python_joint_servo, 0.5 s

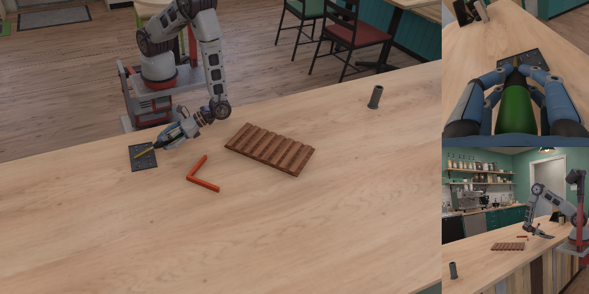R joints -15 48 120 -64 69 -86, 725 -101 61, -8 -89 -45, -94 22 -26, 7, tips 20 -10 145, 18 13 146, -18 13 145, -18 -12 146. Torso joints 355. Base. Camera 1757 -284 928, -70 28 -66, 38 93 0
arm.servo_j([-0.268, 0.829, 2.091, -1.120, 1.196, -1.501])
arm.gripper.move(0.007)
arm.move_thumb(0.020, -0.010, 0.145)
arm.move_index(0.018, 0.013, 0.146)
arm.move_middle(-0.018, 0.013, 0.145)
arm.move_ring(-0.018, -0.012, 0.146)
torso.move(0.355)
base.move(0.000, 0.000, 0.000)

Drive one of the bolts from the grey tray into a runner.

arm.servo_j([-0.266, 0.824, 2.095, -1.120, 1.188, -1.431])
arm.gripper.move(0.000)
arm.move_thumb(0.019, 0.003, 0.139)
arm.move_index(0.018, -0.010, 0.135)
arm.move_middle(-0.018, -0.006, 0.136)
arm.move_ring(-0.018, 0.010, 0.135)
